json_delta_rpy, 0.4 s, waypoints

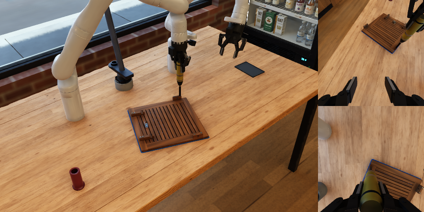R 307 143 965, 1 2 -100, 100 0 1, 33. L 400 381 990, 18 -49 -86, -94 -33 0, 60. Camera 1337 -752 1770, -64 47 -61, 62 79 -4

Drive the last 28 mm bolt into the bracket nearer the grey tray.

{"right": {"position": {"x": -0.2, "y": -1.0, "z": -5.9}, "grip": 0.27}, "left": {"position": {"x": 0.0, "y": -0.1, "z": 0.0}}}
